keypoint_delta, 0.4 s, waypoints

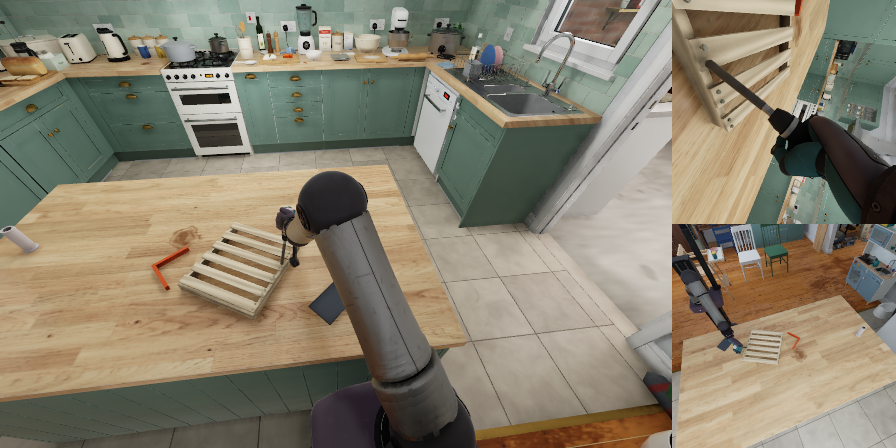R -139 660 669, 33 55 76, -94 11 32, 0, tips 35 64 102, 20 38 67, 6 37 67, -9 33 63, -22 32 60. Base. Camera 807, 0 71 70, 100 0 0

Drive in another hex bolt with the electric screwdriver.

R486484467507464519508464519t500501500i501508490m499509491r499510491l500510487 B500500500
